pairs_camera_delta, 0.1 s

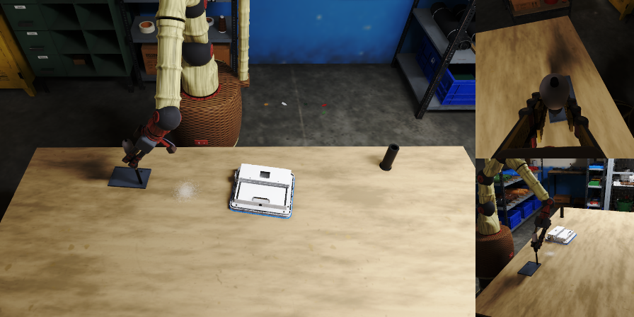R -375 -5 1310, -58 43 69, 22 -73 65, 29. Base. Camera 1893, 0 -66 -75

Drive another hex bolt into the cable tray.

position x=+8 y=+3 z=-3 rotation rx=+1.1 ry=-5.4 rz=-3.9 grip=-29
